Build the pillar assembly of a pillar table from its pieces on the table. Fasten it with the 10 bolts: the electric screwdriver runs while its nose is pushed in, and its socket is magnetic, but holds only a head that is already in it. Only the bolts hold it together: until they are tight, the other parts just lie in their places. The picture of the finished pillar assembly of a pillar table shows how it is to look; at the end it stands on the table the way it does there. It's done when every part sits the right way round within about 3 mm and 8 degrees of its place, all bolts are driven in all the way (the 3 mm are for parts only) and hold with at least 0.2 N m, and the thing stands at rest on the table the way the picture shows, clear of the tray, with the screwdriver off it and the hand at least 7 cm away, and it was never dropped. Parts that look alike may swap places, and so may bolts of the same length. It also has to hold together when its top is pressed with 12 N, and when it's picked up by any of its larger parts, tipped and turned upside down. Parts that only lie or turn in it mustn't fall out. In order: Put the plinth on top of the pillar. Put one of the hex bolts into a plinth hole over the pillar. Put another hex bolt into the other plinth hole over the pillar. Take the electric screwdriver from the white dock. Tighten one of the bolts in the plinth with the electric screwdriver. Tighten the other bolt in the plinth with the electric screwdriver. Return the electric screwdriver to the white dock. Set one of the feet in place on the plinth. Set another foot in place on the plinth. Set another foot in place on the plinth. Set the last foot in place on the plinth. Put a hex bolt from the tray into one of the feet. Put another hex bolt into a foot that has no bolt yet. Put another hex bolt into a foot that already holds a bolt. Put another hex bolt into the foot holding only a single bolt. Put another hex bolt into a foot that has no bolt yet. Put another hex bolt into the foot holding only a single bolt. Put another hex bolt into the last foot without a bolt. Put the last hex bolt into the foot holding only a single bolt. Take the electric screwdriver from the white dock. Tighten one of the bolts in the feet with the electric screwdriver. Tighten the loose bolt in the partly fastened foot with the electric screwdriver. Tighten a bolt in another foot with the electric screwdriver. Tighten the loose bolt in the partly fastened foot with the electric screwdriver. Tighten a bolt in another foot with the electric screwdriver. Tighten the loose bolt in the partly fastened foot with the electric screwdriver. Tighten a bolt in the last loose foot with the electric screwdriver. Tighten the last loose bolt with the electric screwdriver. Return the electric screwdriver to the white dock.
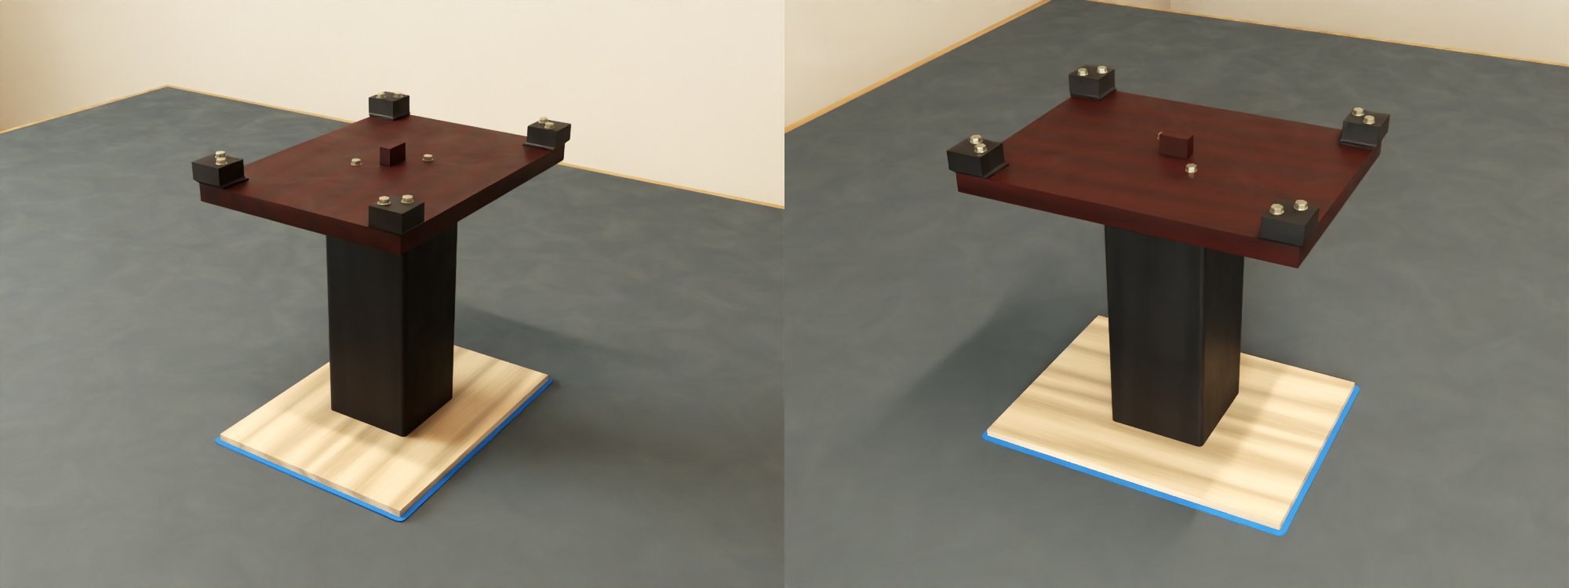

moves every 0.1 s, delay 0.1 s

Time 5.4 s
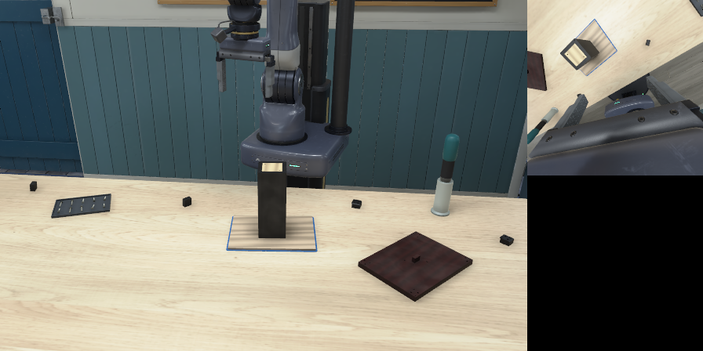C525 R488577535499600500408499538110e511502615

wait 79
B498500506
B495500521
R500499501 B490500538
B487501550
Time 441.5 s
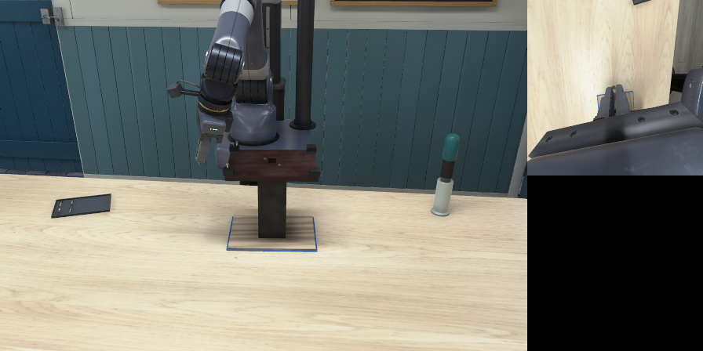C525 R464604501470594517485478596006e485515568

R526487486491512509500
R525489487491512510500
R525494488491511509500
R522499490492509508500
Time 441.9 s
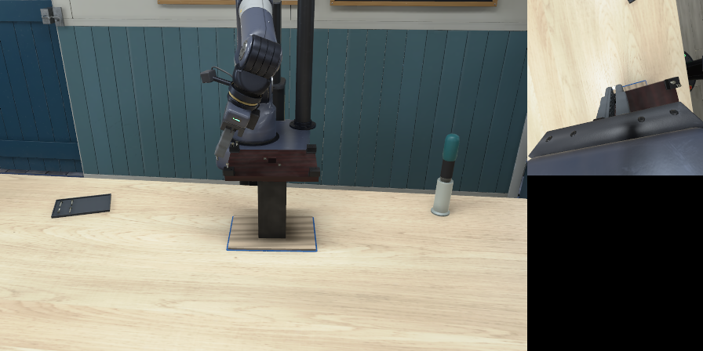C525 R476599494459591511505491599006e492516567

R515503493495507506500
R509505496497505504500
R504506499
R501505500
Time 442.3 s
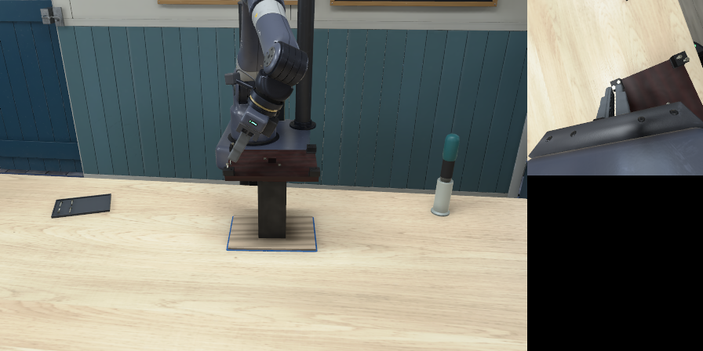C525 R482601491453588508515499599006e497518564

hold
hold
R499500501499500500500
hold
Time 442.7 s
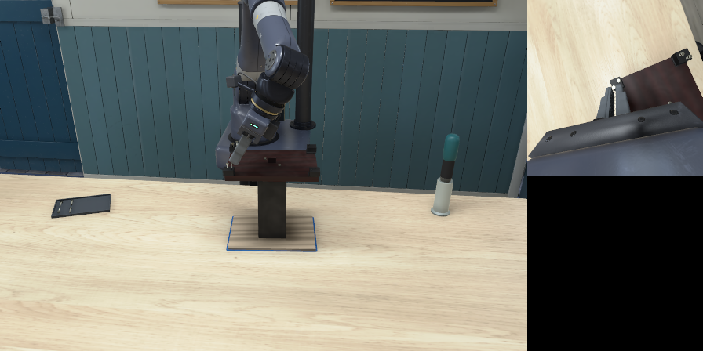C525 R483602491453588508515499599006e497518564

R499499501500500500500
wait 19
R499500502
R499501503
R500502502
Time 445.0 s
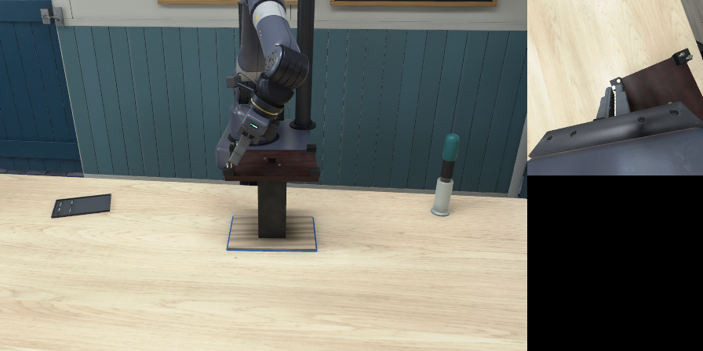C525 R482602491453588508515499599006e497518564

R500502501
hold
R499501501
hold
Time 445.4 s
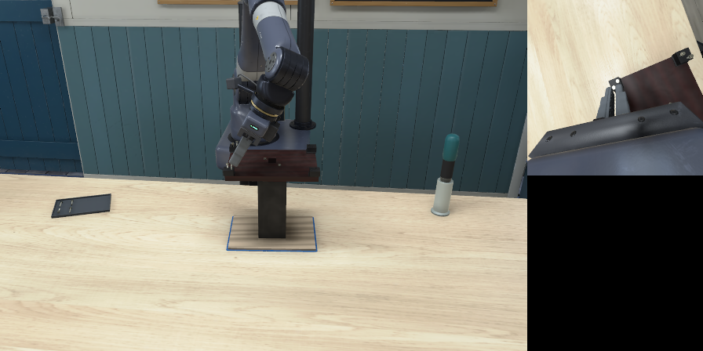C525 R482603491453588508515499599006e497518564

hold
hold
hold
R499500500
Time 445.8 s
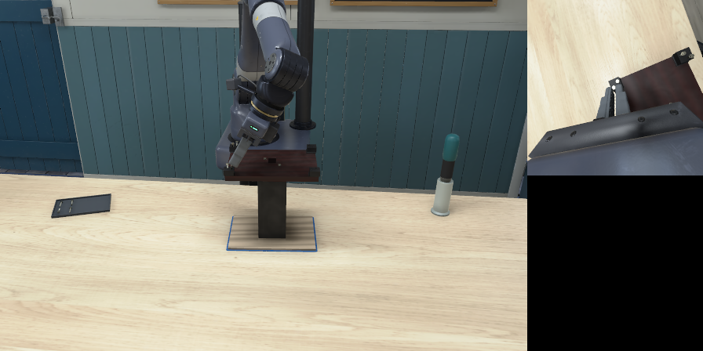C525 R482603492453588508515499599006e497518564

hold
R499501500
R500502501
R500504500
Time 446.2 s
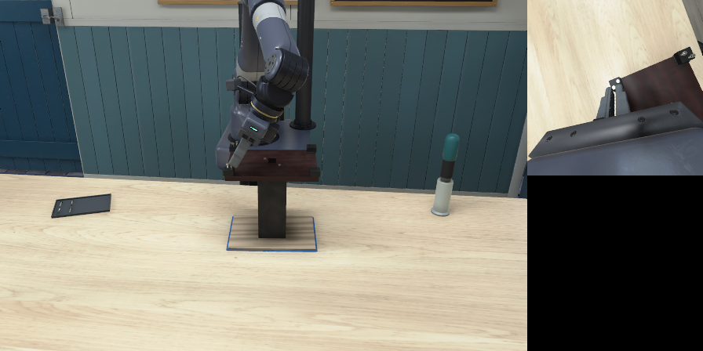C525 R482604491453588508515499599006e497519563

R500504500
R500503501
hold
hold
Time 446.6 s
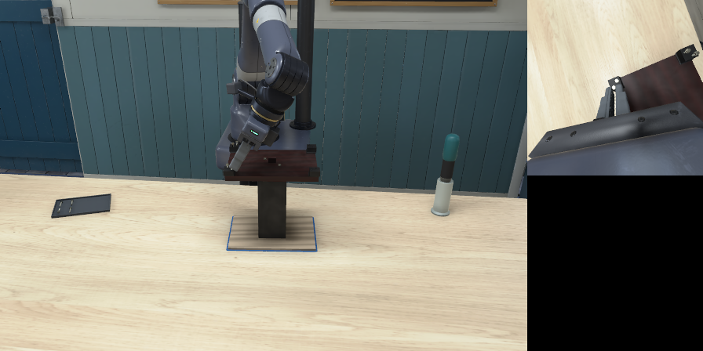C525 R483605491453588508515499599006e497519563

R499500501
hold
hold
hold
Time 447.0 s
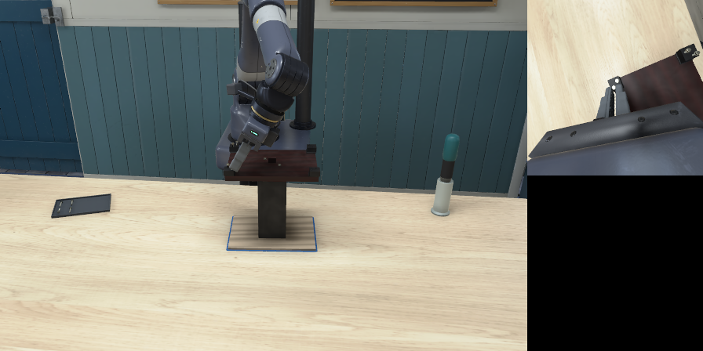C525 R483606491453588508515499599006e497519563

hold
hold
hold
hold
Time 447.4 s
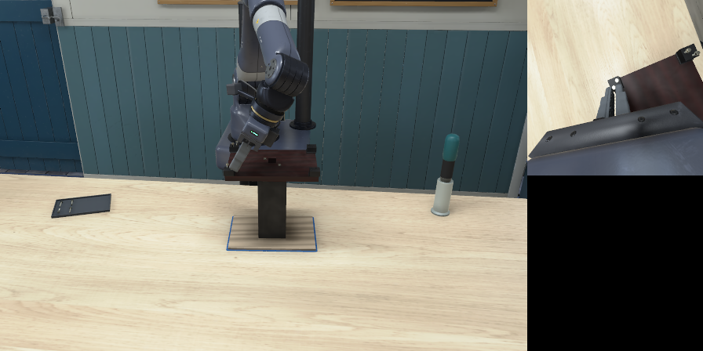C525 R483606491453588508515499599006e497519563

hold
hold
hold
hold
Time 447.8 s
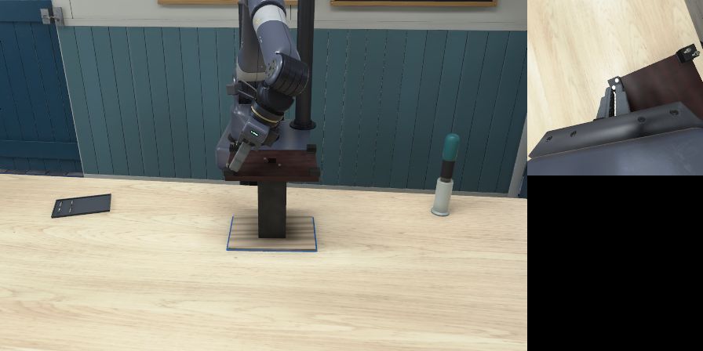C525 R483606491453588508515499599006e497519563

hold
hold
hold
hold
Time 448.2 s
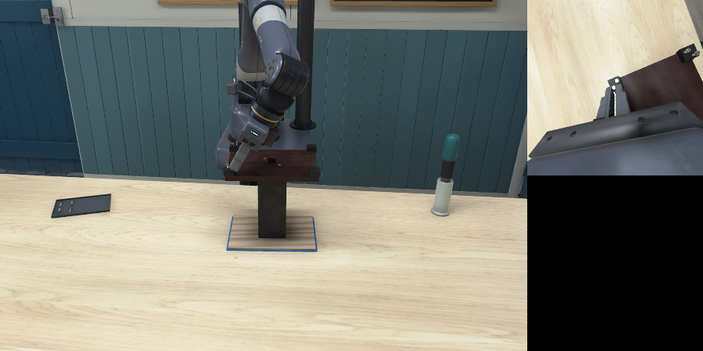C525 R483606491453588508515499599006e497519563

hold
R500499501500500500514
R500499501500500500506
hold
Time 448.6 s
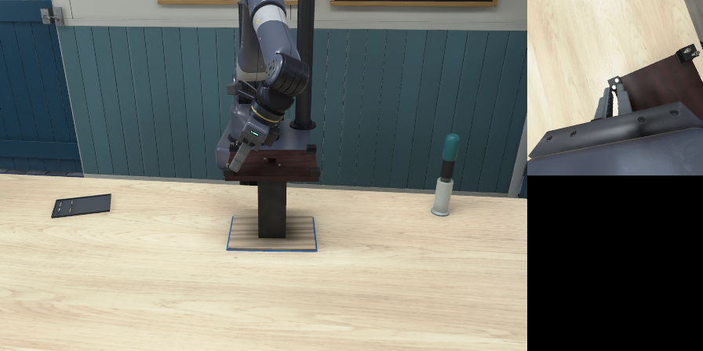C525 R483606491453588508515499599014e497519563

hold
hold
hold
hold
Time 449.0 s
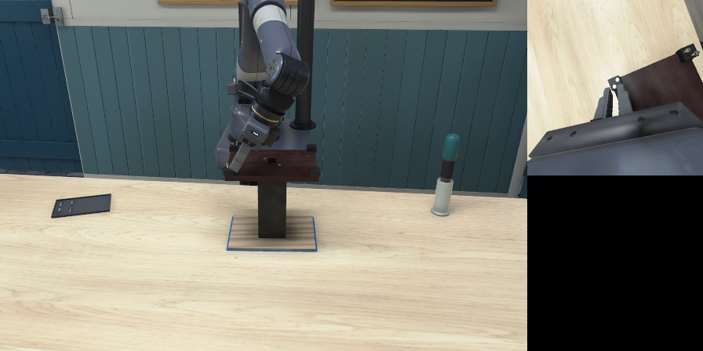C525 R483606491453588508515499599012e497519563

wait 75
R499498501
R499495501
R499491501
R499487502499501499500
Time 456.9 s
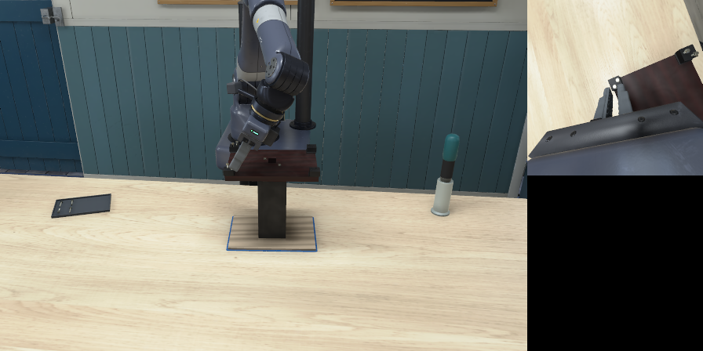C525 R483605491453588508515499599012e497519563

R494487505498502497500
R486490508496504495505
R476497513493506493500
R467506518491508491497
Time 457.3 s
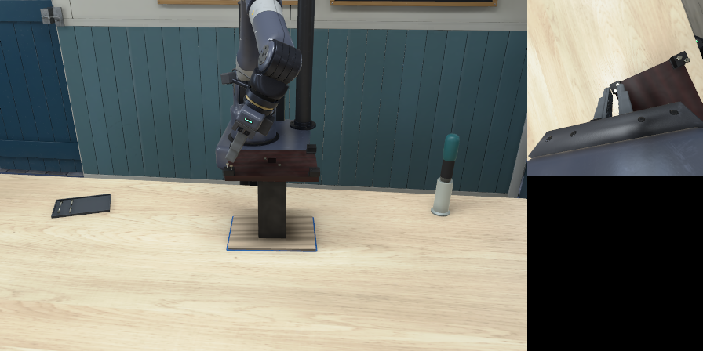C525 R480600493457590507519502598017e495516567

R462512521490509489500
R460515521489509489500
R459517520489510489500
R458518519489510488500
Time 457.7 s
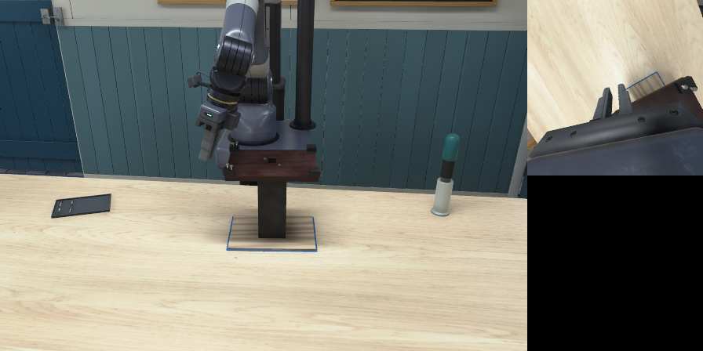C525 R464605501471596497532512594014e486510578

R458519519489510488500
R457519520489510489500
R459518519489510489500
R458519519489510489500
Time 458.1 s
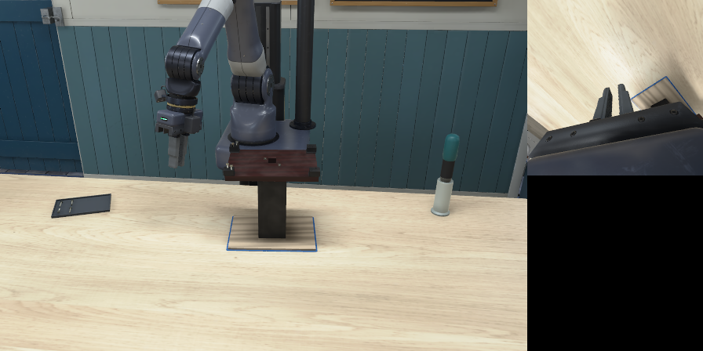C525 R445614509488598484549520585014e477508584

R459518518489509489500
R459516518489510489500
R458516519490510489500
R457518518490509489500
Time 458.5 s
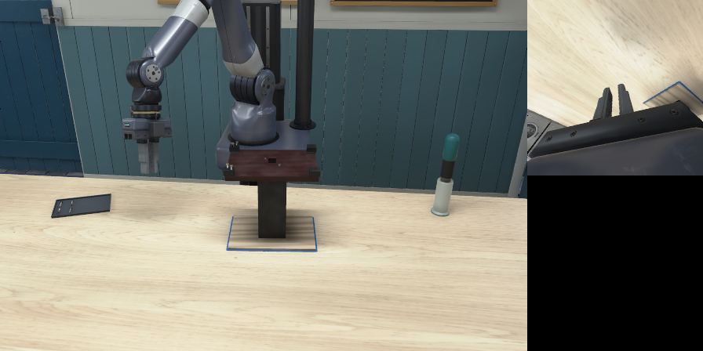C525 R427622518502595469565523573014e465510586

R456519518489510489500
R457519519489510489500
R458518521489509489500
R457517521489510489500
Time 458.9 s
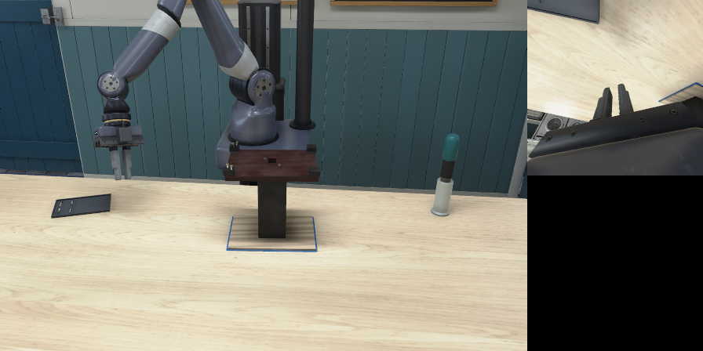C525 R408630526512588453578521559014e447517587

R456516521489510489500
R457515520489509489500
R458516520489510489500
R459518520489510489500
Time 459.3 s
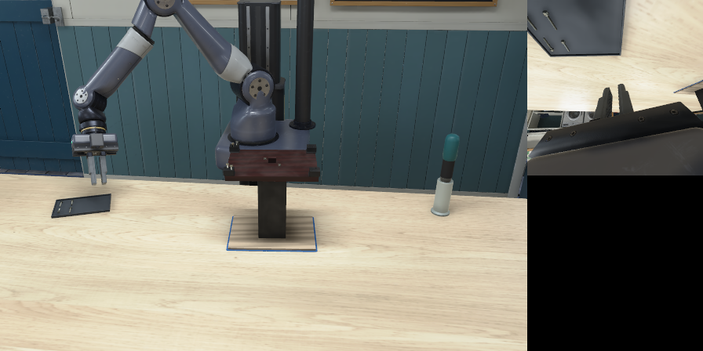C525 R389638535519575437589514544014e428529592

R461519520490509489500
R463520518491509490500
R470518515492507492500
R478516511494505494500
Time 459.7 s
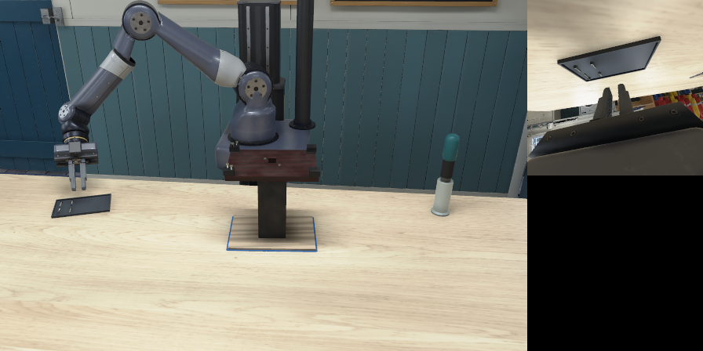C525 R371646544521562424596504529014e412545599

R488511506497503497500
R497507502499502499500
hold
R501500500
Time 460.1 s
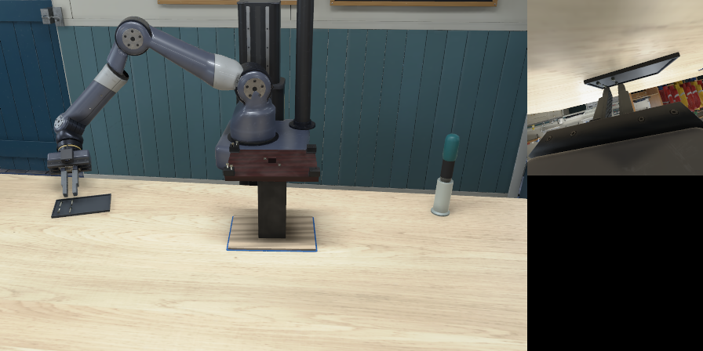C525 R365652547520556419597499524014e407554603

hold
hold
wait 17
R501502500
R501505499
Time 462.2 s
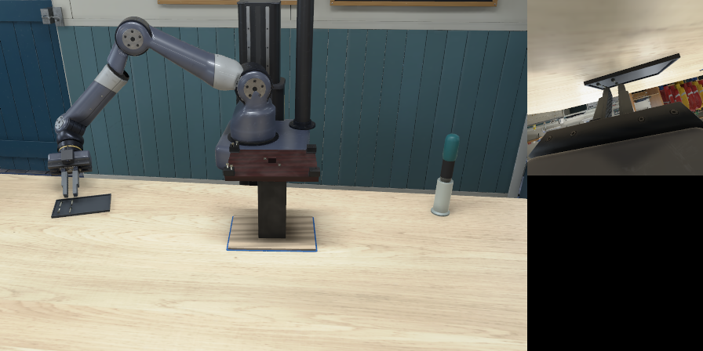C525 R365652547520556419597500524014e407554603

R502506499
R502506499
R501505499
R500504499
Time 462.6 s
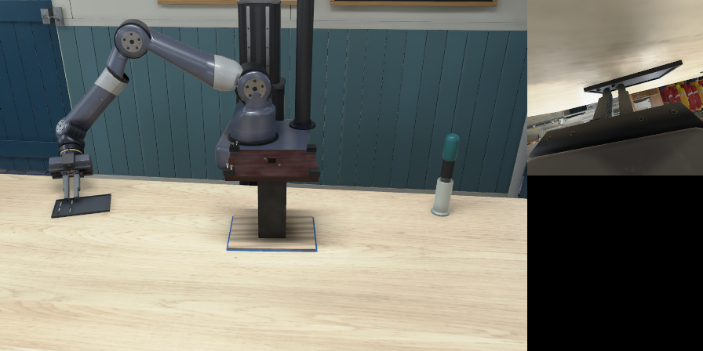C525 R365655547520556419597500524014e406556602

hold
hold
R501501500500500500486
hold
hold
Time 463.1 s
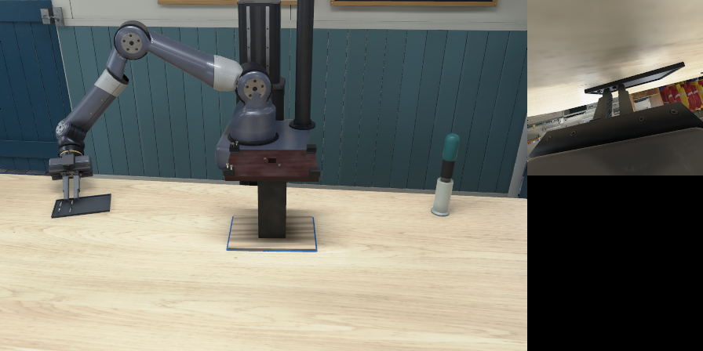C525 R365655546520555419597500524010e406557602

hold
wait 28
R501499500
R501496500
R503490499
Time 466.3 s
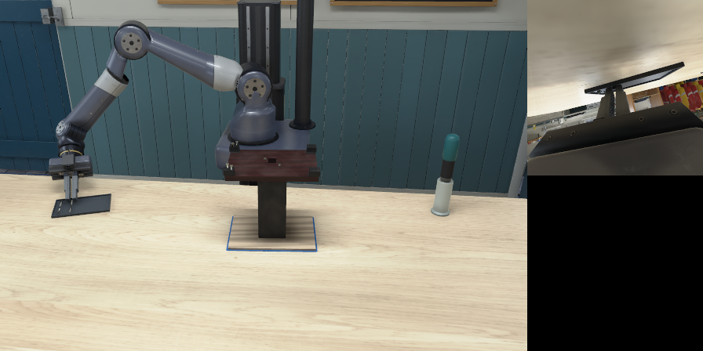C525 R365655546520555419597500524006e406557602

R506485499501499501500
R514481498503498503500
R523479497504497504500
R533477494506495505500
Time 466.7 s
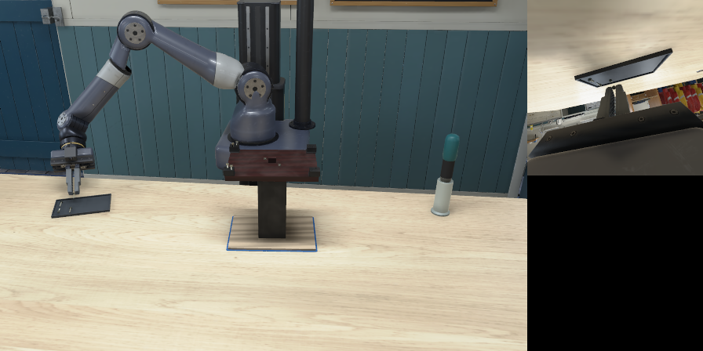C525 R369648546520558421597502525006e409550602

R541476493508494507500
R545476493509494508500
R547476495509493508500
R547478496509493508500
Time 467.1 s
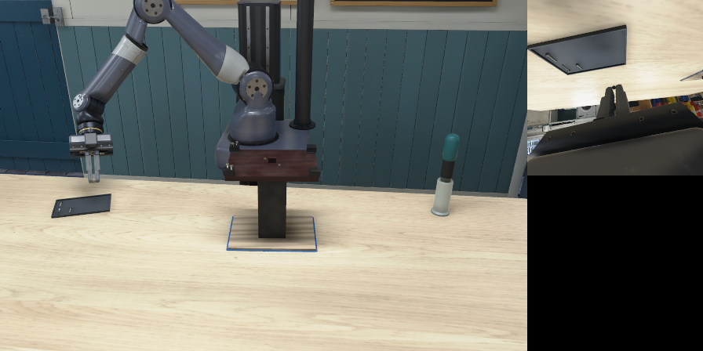C525 R387638543519569430594509534006e423532598

R546479495509493508500
R548478494510493508500
R548478494509494508500
R549477494509493508500
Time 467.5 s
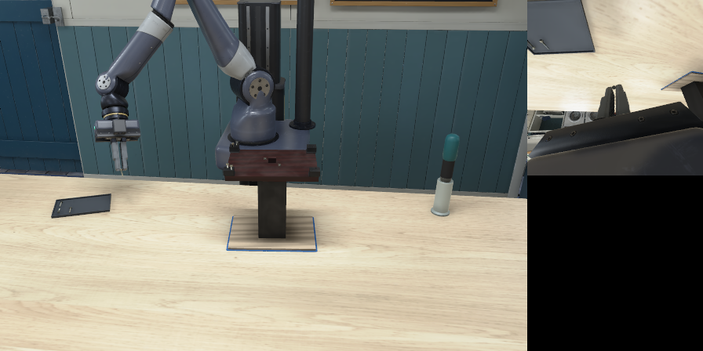C525 R408628540516581443588515545006e443516596

R547478494509493508500
R546478494509494508500
R545478495509494507500
R546477494509493507500
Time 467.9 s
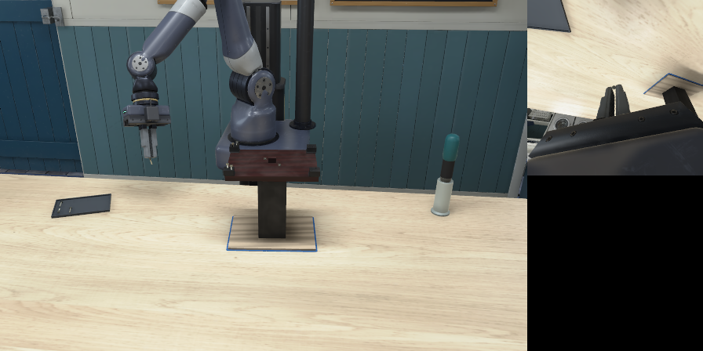C525 R428619538509589456581519555006e466506599

R545477493509493507500
R546478492509493508500
R547480492509493508500
R545481494509494507500
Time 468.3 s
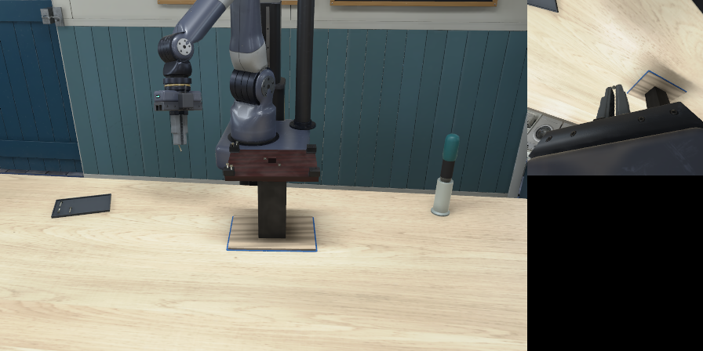C525 R448609534501595469572521566006e483502608

R545481494509494507500
R545481494509494507500
R546479493510493508500
R547483494510493508500
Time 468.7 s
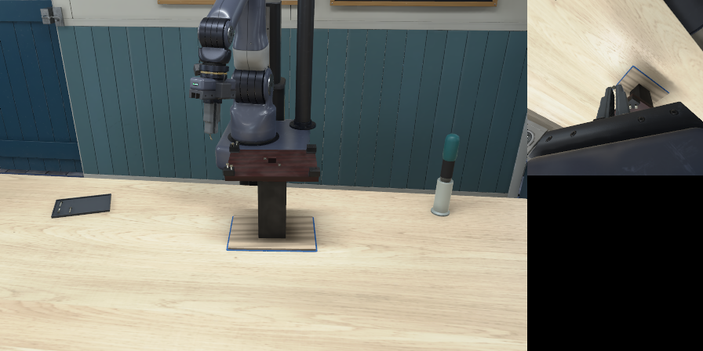C525 R469600531491598481563520575006e488502614

R548488494510494507500
R548494494510494507500
R546499494510493508500
R546502494510493508500
